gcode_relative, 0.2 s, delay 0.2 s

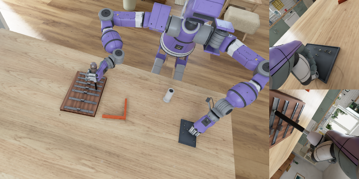R 543 -487 164, 36 -93 -9, 93 36 -7, 0, tips 36 64 102, 20 37 69, 5 36 69, -9 32 63. L 583 184 0, 4 -3 -100, -79 61 -5, 0, tips 18 -40 107, 20 -52 109, 6 -44 74, -10 -40 66. Base. Camera 1077 -156 902, -59 -5 -81, -26 96 13

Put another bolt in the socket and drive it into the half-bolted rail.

T2 G91 G1 X0.2 Y-0.3 Z2.8
T2 M100 (thumb) 1.0 -1.2 0.1
T2 M100 (index) 0.9 1.8 -0.9
T2 M100 (middle) 0.2 0.2 -2.8
T2 M100 (ring) 0.0 0.3 -2.8
